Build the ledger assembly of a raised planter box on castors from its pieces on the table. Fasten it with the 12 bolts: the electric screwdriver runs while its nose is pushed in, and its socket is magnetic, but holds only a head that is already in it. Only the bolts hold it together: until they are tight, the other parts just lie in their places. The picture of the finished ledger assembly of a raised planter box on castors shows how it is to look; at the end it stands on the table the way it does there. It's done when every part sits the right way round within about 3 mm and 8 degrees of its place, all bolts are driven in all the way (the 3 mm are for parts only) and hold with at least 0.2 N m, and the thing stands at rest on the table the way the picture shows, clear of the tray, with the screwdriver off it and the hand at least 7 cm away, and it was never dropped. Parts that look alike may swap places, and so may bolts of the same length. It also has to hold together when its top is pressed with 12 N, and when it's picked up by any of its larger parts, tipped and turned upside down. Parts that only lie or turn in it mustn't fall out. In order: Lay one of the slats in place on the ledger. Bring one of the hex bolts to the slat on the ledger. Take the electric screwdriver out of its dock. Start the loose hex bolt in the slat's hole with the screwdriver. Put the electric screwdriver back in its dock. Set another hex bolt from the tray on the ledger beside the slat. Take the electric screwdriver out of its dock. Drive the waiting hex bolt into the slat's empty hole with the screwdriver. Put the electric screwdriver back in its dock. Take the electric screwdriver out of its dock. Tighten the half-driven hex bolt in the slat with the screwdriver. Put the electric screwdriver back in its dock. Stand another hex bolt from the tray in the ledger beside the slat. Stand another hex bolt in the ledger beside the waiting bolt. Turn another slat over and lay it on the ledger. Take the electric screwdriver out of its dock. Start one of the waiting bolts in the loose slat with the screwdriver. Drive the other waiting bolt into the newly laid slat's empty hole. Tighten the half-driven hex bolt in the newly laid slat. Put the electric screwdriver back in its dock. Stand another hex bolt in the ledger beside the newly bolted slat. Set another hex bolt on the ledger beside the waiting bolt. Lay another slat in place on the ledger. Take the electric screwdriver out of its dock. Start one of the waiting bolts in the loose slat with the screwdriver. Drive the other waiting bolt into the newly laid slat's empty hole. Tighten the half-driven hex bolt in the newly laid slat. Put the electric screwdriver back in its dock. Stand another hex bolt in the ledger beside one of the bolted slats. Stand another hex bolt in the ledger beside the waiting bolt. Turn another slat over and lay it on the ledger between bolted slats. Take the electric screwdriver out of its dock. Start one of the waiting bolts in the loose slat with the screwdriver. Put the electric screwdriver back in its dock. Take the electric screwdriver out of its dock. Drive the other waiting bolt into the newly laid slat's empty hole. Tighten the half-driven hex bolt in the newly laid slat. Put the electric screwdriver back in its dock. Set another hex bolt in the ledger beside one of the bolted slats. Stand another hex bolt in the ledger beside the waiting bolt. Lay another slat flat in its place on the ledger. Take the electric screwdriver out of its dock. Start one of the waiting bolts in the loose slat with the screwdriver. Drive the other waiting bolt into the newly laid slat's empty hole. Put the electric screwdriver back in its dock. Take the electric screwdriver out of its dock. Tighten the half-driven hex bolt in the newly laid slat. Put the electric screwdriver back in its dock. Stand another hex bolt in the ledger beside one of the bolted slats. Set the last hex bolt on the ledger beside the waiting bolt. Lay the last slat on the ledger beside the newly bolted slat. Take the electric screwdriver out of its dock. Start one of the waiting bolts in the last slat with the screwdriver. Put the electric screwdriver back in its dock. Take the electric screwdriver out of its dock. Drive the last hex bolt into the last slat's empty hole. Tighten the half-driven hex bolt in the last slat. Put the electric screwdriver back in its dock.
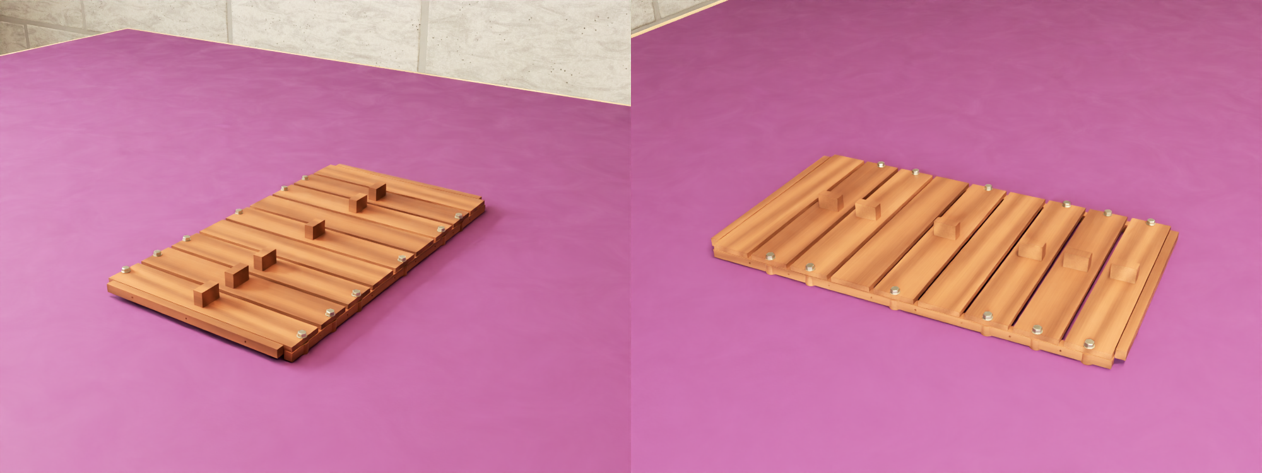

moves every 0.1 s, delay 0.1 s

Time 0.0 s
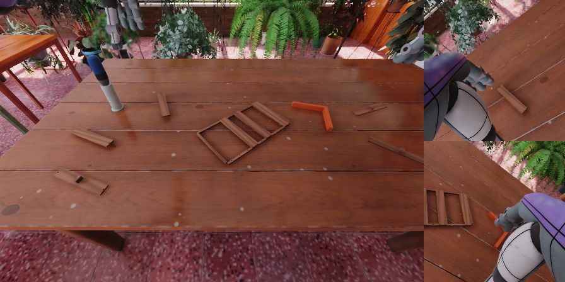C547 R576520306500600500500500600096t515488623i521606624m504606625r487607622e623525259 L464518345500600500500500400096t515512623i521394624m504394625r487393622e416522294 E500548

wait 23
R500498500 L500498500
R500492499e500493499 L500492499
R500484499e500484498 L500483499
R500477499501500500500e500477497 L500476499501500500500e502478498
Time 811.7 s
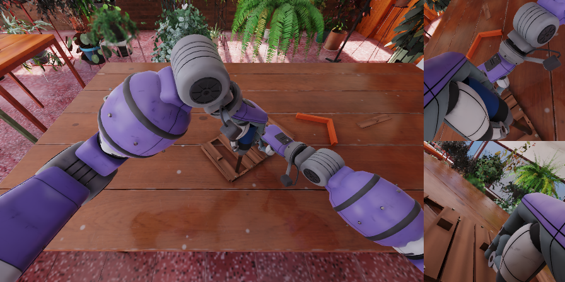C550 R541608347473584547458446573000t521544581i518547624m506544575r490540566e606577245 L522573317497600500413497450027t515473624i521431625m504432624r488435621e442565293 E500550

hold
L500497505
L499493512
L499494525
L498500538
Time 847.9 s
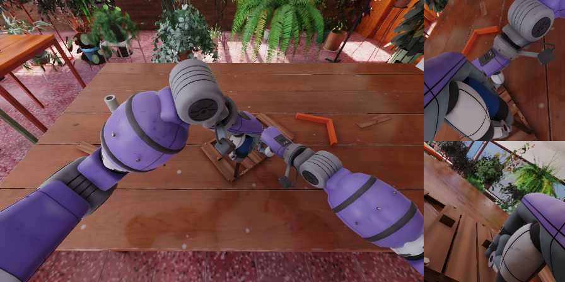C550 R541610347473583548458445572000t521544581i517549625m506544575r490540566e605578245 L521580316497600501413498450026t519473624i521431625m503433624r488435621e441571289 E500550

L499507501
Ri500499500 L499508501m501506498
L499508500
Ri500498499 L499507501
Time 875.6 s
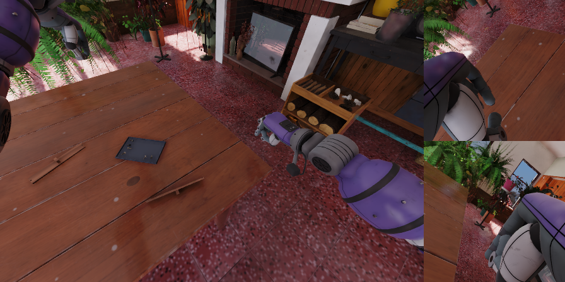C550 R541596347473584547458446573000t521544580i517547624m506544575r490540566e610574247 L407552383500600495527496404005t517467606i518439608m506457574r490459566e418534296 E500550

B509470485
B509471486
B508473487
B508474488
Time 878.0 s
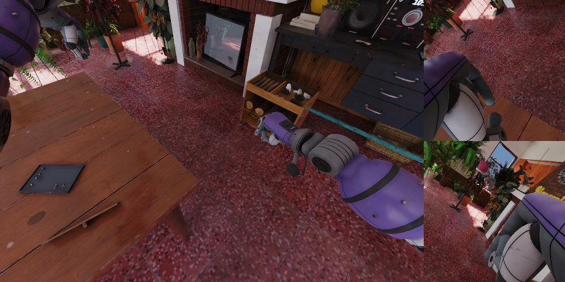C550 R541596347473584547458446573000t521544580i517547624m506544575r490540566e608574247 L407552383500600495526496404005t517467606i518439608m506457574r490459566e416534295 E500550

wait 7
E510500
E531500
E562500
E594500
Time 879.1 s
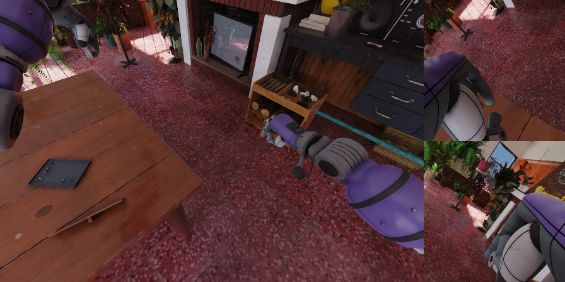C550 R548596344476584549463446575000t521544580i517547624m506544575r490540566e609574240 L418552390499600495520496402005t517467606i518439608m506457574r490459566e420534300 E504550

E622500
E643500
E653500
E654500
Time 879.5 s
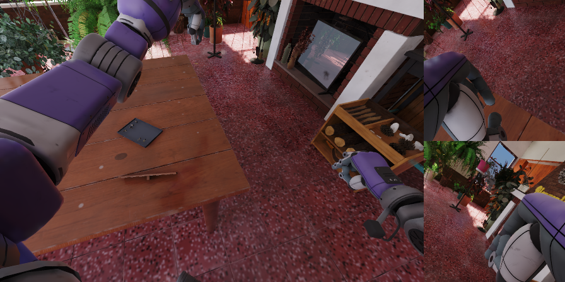C550 R596596308504584554505446584000t521544580i517547624m506544575r490540566e597574187 L505552412497600496469496405005t517467606i518439608m506457574r490459566e463534333 E534550

E645500
E625500
E597500
E564500
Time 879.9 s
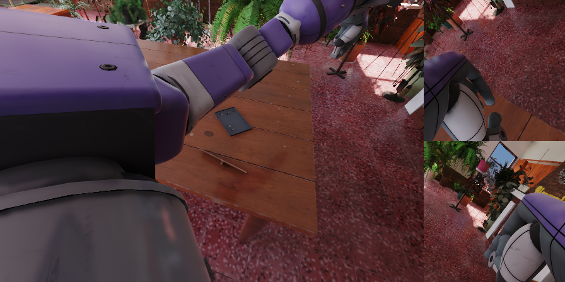C550 R621596248531584544548446569000t521544580i517547624m506544575r490540566e558574145 L598552384496600498424496435005t517467606i518439608m506457574r490459566e521534339 E565550

hold
hold
hold
hold
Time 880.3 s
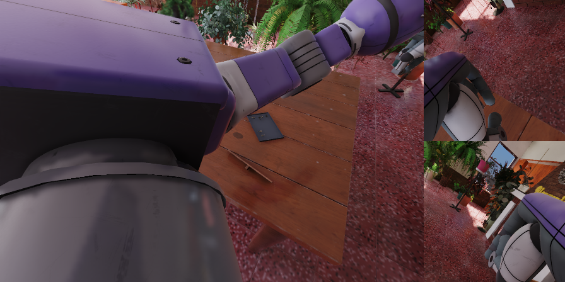C550 R621596222540584536562446556000t521544580i517547624m506544575r490540566e537574135 L628552360495600499412496454005t517467606i518439608m506457574r490459566e543534333 E578550

hold
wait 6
Le497495505
Le493490509
Le491487511
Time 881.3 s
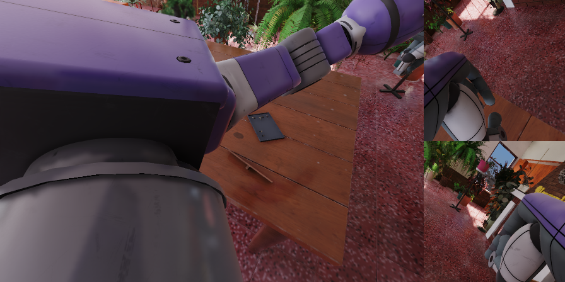C550 R621596222540584536562446556000t521544580i517547624m506544575r490540566e537574135 L628552360495600500411496454005t517467606i518439608m506457574r490459566e543533334 E578550

Le492486510
Le492486509
Le493485508
Le493484507
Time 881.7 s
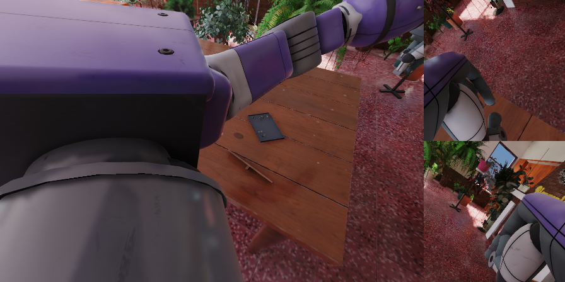C550 R621596222541584536562446556000t521544580i517547624m506544575r490540566e537574135 L628553360495600500411496454005t517467606i518439608m506457574r490459566e540528338 E578550

Le494484506
Le494483505
Le495484504
Le496483502
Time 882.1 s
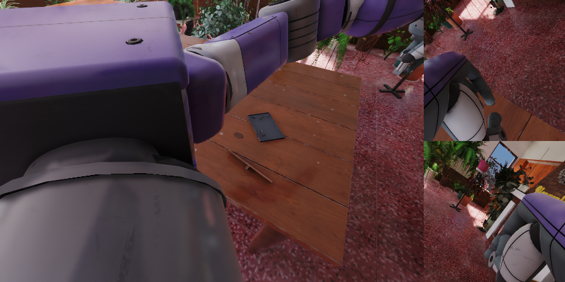C550 R621596222541584536562446556000t521544580i517547624m506544575r490540566e537574135 L628552360495600500411496454005t517467606i518439608m506457574r490459566e537521340 E578550

Re500499500 Le496484501
Le497482500
Re500503500 Le498485500
Le498482498
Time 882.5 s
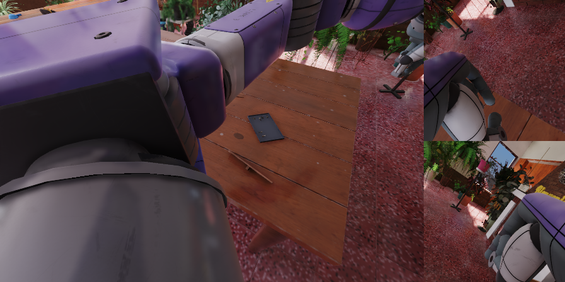C550 R621597222541584536562445556000t521544580i517547624m506544575r490540566e537575135 L629554360496600499411496454005t517467606i518439608m506457574r490459566e536516341 E578550

Le499485497
Le499482496
Le500483496
L500501500e501484495
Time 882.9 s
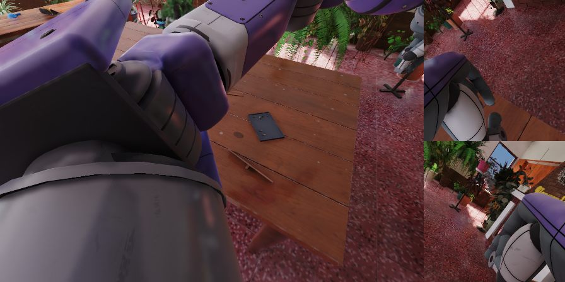C550 R621595222541584536562445556000t521544580i517547624m506544575r490540566e537574135 L628551360495600499411496454005t517467606i518439608m506457574r490459566e534506340 E578550

Le501484493
Le502486493
hold
hold
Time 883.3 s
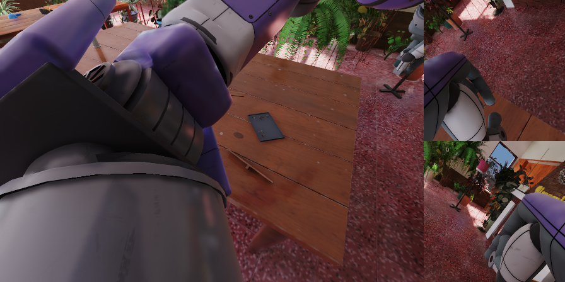C550 R621596222541584536562446556000t521544580i517547624m506544575r490540566e537574135 L628552360495600500411496454005t517467606i518439608m506457574r490459566e535500337 E578550

hold
hold
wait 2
L498502500500502500500
L492506500500506500500
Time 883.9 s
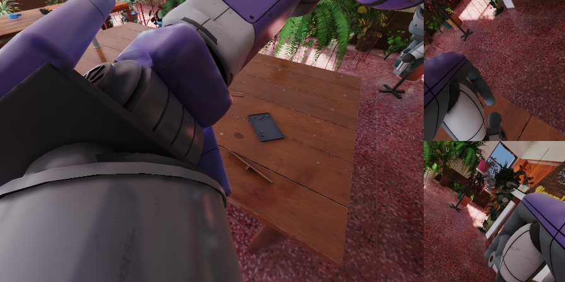C550 R621596222540584536562446556000t521544580i517547624m506544575r490540566e537574135 L628553360495600499411496454005t517467606i518439608m506457574r490459566e535499337 E578550

L486510501500510499500e481509519
L480514502499514499500e474517525
L477518504499517499500
L475520503500519499500
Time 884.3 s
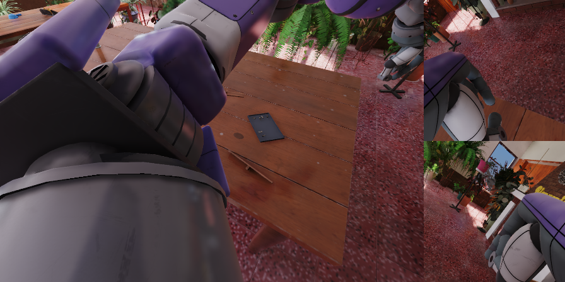C550 R621596222541584536562446556000t521544580i517547624m506544575r490540566e537574135 L623557360496600500406496467005t517467606i518439608m506457574r490459566e528503344 E578550

L474520501500519499500
L473520501499519499500
L473520501499520499500
L473520501499520500500
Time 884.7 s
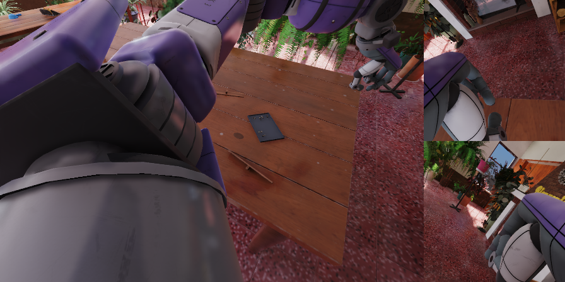C550 R621596222540584536562446556000t521544580i517547624m506544575r490540566e537574135 L611566361498600501400498498005t517467606i518439608m506457574r490459566e516510352 E578550

L474519501499519500500
L475519502499519499500
L476519503499519499500
L475519503499519499500
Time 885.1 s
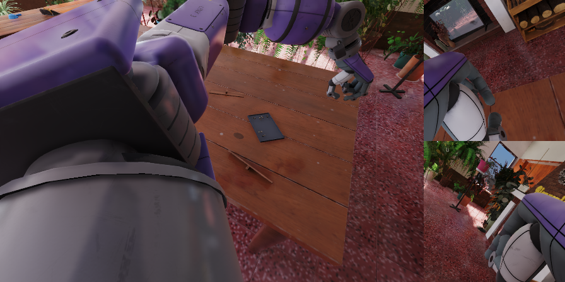C550 R621596222540584536562446556000t521544580i517547624m506544575r490540566e537574135 L601574361499600501403499523005t517467606i518439608m506457574r490459566e507517356 E578550

L475519502500519499500
L476519502500519500500
L477517502499519500500
L477517502498520500500
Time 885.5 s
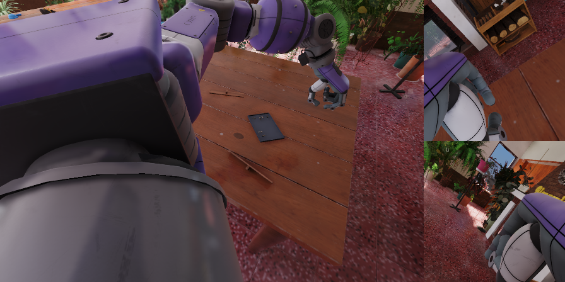C550 R621596222540584536562446556000t521544580i517547624m506544575r490540566e537574135 L591582362501600501413500549005t517467606i518439608m506457574r490459566e501522357 E578550

L479516502498519499500
L479516502498519499500e502504500
L480516502499519500500
L481515502499519500500
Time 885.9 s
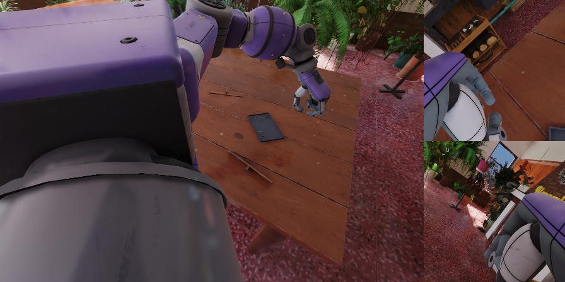C550 R621596222540584536562446556000t521544580i517547624m506544575r490540566e537574135 L580589363502600497433503574005t517467606i518439608m506457574r490459566e500525358 E578550

L479517501499519500500
L479517502499519499500
L478517502498519499500
L478518502498519500500
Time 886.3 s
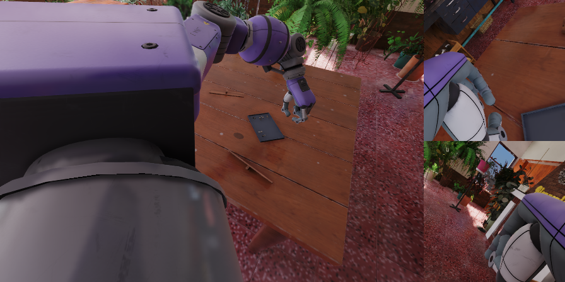C550 R621596222540584536562446556000t521544580i517547624m506544575r490540566e537574135 L571597364502600496456505590005t517467606i518439608m506457574r490459566e502528357 E578550

L479518502499519500500
L479517502499519500500
L478515502499519500500
L478515501499519500500
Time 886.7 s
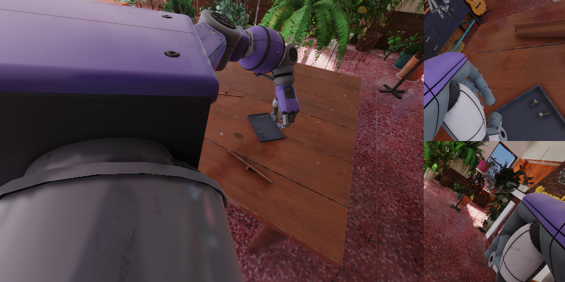C550 R621596222540584536562446556000t521544580i517547624m506544575r490540566e537574135 L561604365501600493484507598005t517467606i518439608m506457574r490459566e504531356 E578550

L482513501499516500500e505502499
L486510501499513500500
L491506501500508500500
L496503500500504500500
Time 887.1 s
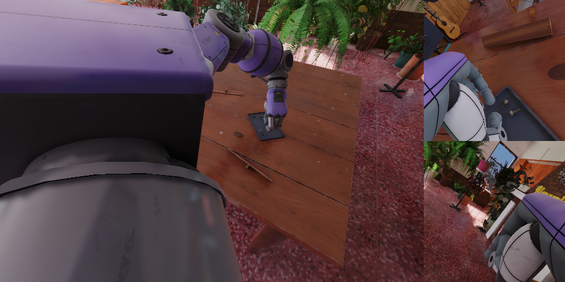C550 R620595222541584536562446556000t521544580i517547624m506544575r490540566e537574135 L554607365500600491505509599005t517467606i518439608m506457574r490459566e506531356 E578550

hold
hold
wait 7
L499501500
L497503500500501500500
